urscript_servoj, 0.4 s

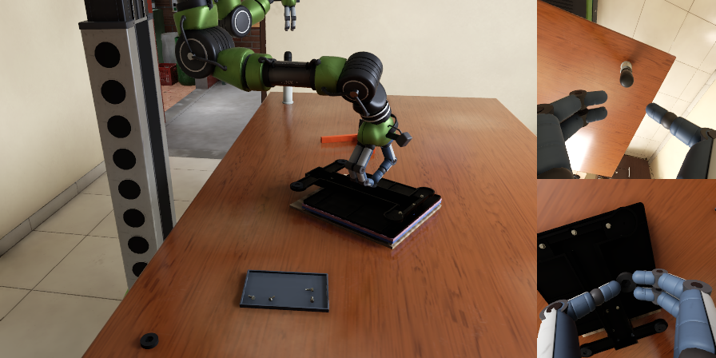R joints 24 5 87 28 -74 113, 498 -373 91, -7 -13 -99, -79 -60 13, 14, tips 0 -16 129, 12 16 131, -12 16 130. L joints 49 11 113 -27 -93 -143, 344 604 292, -1 0 -100, -9 100 0, 47, tips 0 33 129, 12 -31 130, -12 -31 130. Torso joints 738. Base. Camera 302 -1240 511, -2 90 -42, 100 2 -2
servoj([0.4216, 0.0833, 1.5159, 0.4942, -1.2974, 1.9768]) # right
rq_move(226) # right
set_thumb([0.000, -0.016, 0.129]) # right
set_index([0.012, 0.016, 0.131]) # right
set_middle([-0.012, 0.016, 0.130]) # right
servoj([0.8615, 0.1867, 1.9693, -0.4790, -1.6189, -2.5028]) # left
rq_move(161) # left
set_thumb([0.000, 0.033, 0.129]) # left
set_index([0.012, -0.031, 0.130]) # left
set_middle([-0.012, -0.031, 0.130]) # left
set_torso([0.738])
set_base([0.000, 0.000, 0.0000])

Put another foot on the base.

servoj([0.2833, 0.2935, 1.2754, 0.4331, -1.0830, 2.3168]) # right
rq_move(255) # right
set_thumb([0.000, -0.011, 0.126]) # right
set_index([0.012, 0.012, 0.128]) # right
set_middle([-0.012, 0.012, 0.128]) # right
servoj([0.8625, 0.1862, 1.9702, -0.4780, -1.6191, -2.5034]) # left
rq_move(160) # left
